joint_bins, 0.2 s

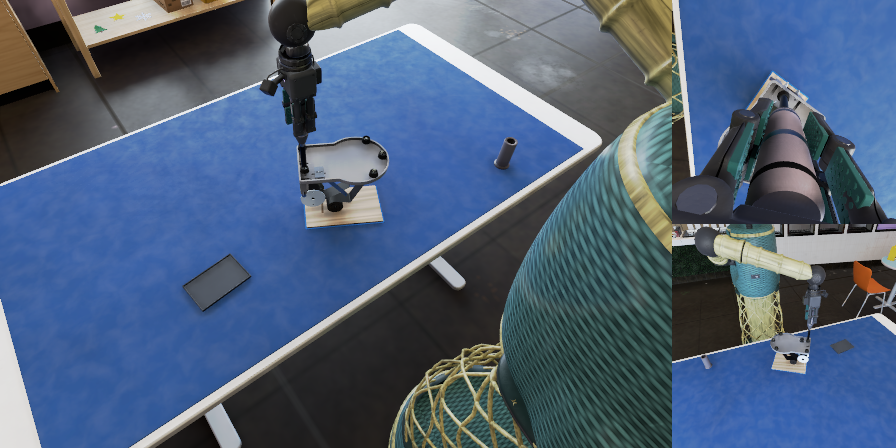R joints 114 -2 69 84 -66 -73 -12, 690 276 357, 4 -1 -100, 100 0 4, 34. Torso joints 732. Base. Camera -41 544 981, 55 -27 -79, -44 -90 0

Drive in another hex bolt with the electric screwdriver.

128 129 128 129 127 130 129 0 128 128 128 128
